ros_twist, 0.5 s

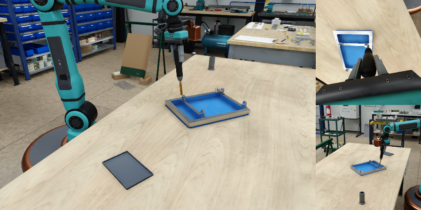R 557 97 222, 14 -2 -99, -82 56 -13, 35. Base. Camera 826 -944 518, -30 85 -44, 94 33 0

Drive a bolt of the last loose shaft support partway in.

twist: {linear: {x: 0.003, y: 0.001, z: -0.014}, angular: {x: 0.00, y: 0.00, z: 0.00}}
gripper: {position: 0.000}
cmd_vel: {linear: {x: 0.000, y: 0.000}, angular: {z: 0.000}}
